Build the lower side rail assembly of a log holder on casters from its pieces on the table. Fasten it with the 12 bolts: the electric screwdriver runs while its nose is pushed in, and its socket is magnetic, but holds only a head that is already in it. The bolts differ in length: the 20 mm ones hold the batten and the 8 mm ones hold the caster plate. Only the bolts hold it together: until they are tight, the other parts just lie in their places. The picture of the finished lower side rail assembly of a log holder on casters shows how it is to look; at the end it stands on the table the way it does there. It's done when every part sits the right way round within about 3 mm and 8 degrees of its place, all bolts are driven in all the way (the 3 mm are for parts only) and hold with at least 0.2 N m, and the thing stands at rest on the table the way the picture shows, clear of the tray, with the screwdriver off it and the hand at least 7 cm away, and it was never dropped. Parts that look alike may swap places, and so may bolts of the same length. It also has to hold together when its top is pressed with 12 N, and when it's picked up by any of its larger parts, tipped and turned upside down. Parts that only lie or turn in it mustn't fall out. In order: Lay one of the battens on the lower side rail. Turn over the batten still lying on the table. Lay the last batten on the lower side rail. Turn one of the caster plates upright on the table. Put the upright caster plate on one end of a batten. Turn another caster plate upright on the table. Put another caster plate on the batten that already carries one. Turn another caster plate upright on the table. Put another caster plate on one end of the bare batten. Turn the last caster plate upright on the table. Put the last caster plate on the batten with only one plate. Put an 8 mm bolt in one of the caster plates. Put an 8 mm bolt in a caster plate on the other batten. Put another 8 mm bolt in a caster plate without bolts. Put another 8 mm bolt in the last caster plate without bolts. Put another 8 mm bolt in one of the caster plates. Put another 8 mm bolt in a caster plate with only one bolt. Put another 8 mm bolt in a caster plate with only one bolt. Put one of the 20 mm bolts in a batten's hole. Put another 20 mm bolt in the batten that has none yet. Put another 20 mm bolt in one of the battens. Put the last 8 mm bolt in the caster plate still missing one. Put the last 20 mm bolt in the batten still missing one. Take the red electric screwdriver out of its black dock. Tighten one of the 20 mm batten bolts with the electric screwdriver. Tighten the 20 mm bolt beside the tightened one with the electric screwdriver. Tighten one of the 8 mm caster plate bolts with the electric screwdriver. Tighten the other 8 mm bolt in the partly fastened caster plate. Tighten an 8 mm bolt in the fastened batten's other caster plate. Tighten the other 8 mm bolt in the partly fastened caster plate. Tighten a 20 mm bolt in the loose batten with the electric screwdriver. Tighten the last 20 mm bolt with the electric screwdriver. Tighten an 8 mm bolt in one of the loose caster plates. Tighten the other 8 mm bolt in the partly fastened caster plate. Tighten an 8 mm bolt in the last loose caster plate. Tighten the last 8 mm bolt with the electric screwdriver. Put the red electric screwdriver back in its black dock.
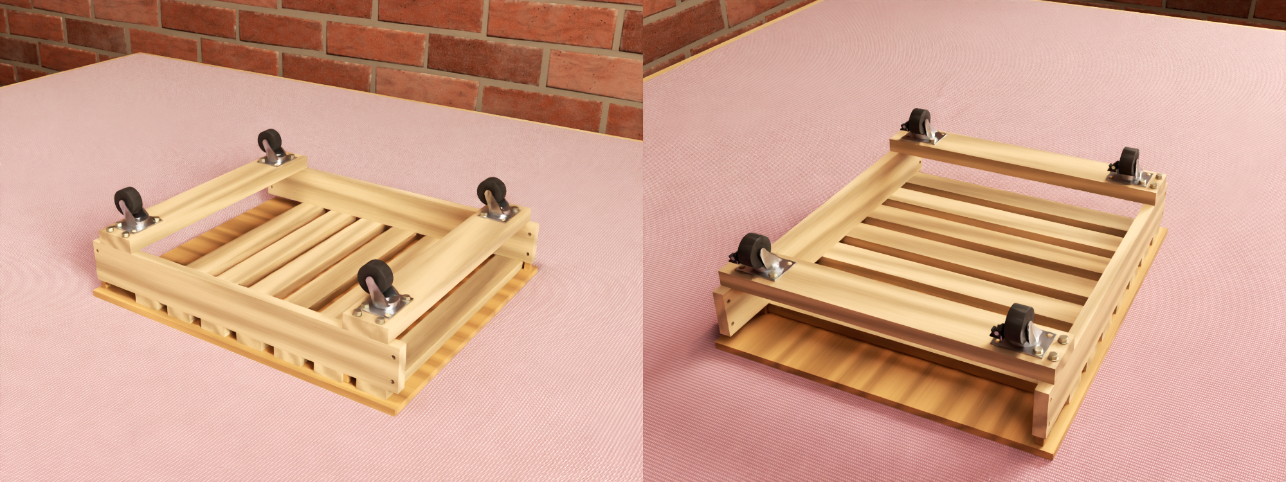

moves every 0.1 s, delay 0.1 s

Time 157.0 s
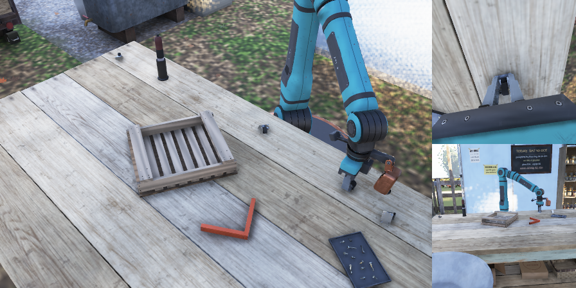C543 R600721440500600500563500578020

hold
R500499501500500500492
R500499501
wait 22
R500497501
R500494501
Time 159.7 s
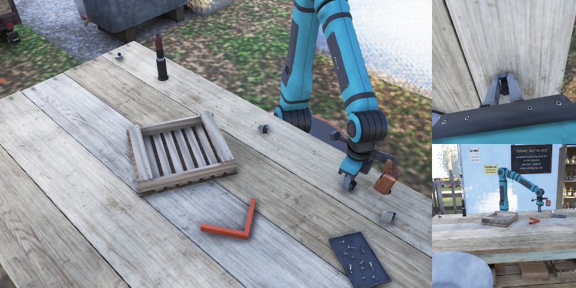C543 R600721440500600500563500578019

R498489501499503500500
R495484502499508500500
R486478505500515500500
R475472508500521500500
R462470512500526500500
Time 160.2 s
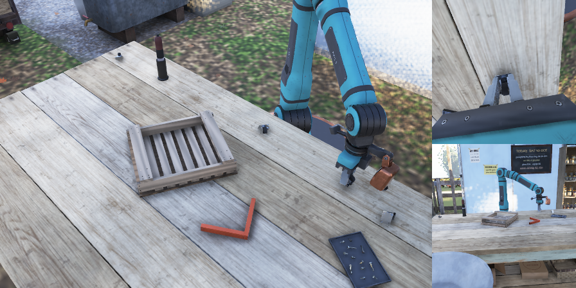C543 R596713441500600500575500567019

R452472515500530500500
R445478516500532500500
R441485516500533501500
R440490517500533501500
R439493518501533501500
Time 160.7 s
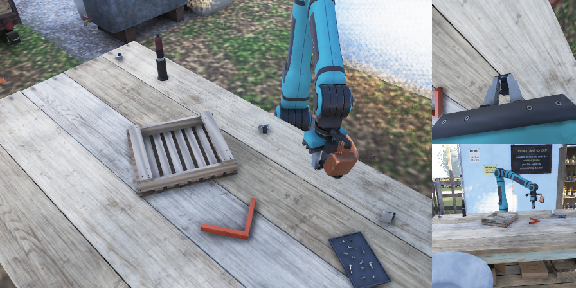C543 R571704448501600499597499523019

R439493518500533501500
R439494517501533502500
R440494517501533502500
R440494517501533501500
R439494517500533501500
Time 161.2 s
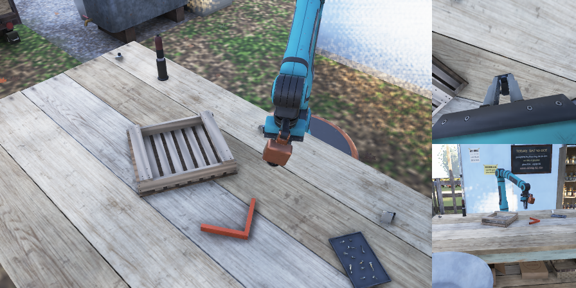C543 R544702456501600500595499470019

R439494517500533501500
R440493517501533502500
R442491517501533502500
R449490515501533501500
R457490513500532501500
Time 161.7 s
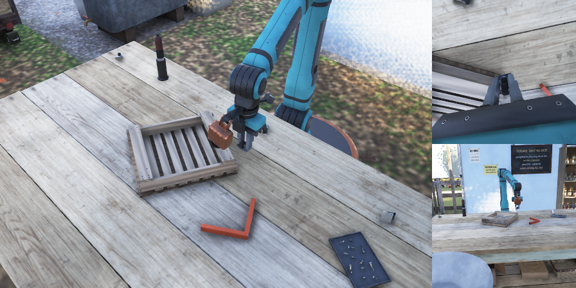C543 R518699464501600499567499426019

R467491510501530501500
R475492508501527501500
R483495505501521501500
R488498504500515501500
R493500503500509500500
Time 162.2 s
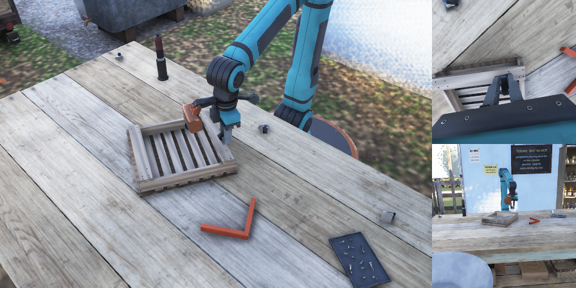C543 R506696467500600500534500406019

R497502502500504500500
R499502501
hold
hold
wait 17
R502501497
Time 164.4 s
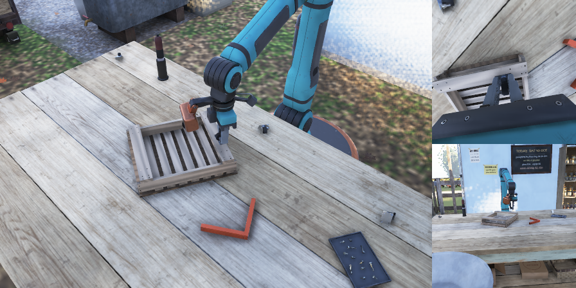C543 R505697468500600500531500405019

R505504489
R507507483
R507509482
R505509487
R504507493
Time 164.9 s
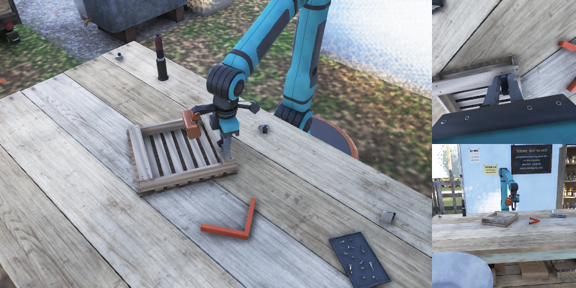C543 R507700461500600501531501405019

R502505498
R501504500
R500504501
R500503501
R500502501
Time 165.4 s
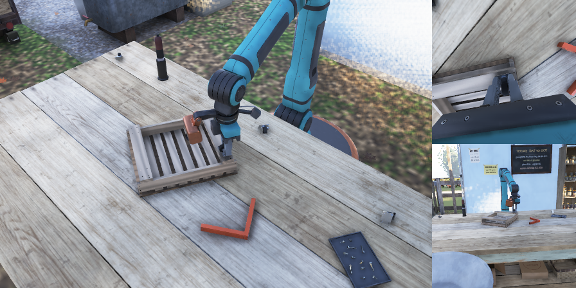C543 R508703460500600500531500405019

hold
R501501501
R501501501
hold
R500500500
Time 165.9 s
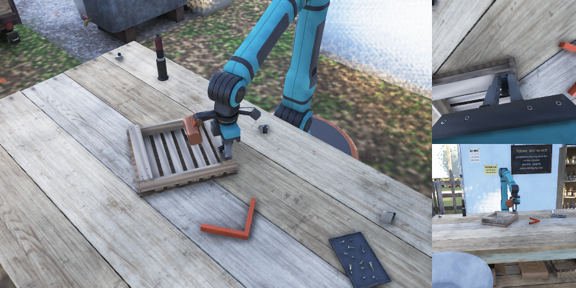C543 R508704461500600500531500405019

hold
R500500501
R500500501
hold
R501500501
R501501501
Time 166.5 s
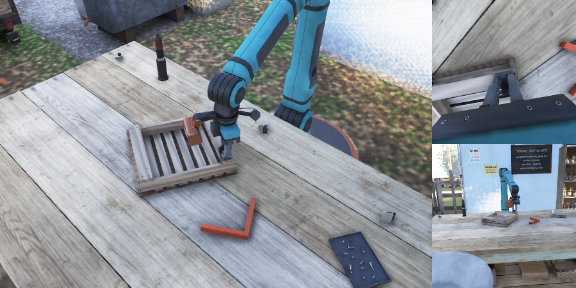C543 R508704460500600500531500405019

hold
hold
hold
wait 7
R501500501500500500514
R501500501500500500511
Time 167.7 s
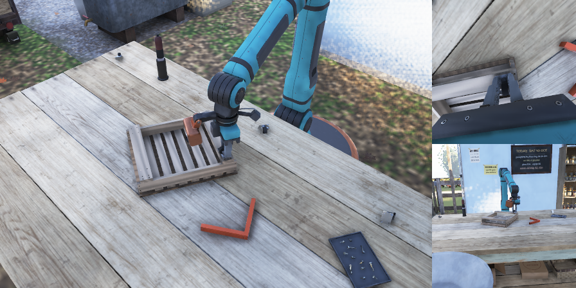C543 R508705460500600500530500405027

hold
R500497501
R500495501
R500490501
R501486500
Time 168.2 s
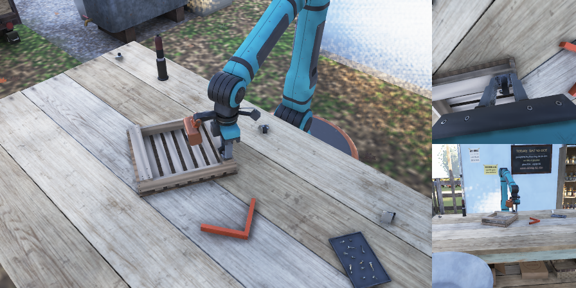C543 R508703461500600500530500405030

R501481500
R501479500
R500480501
R500484501
R500489501
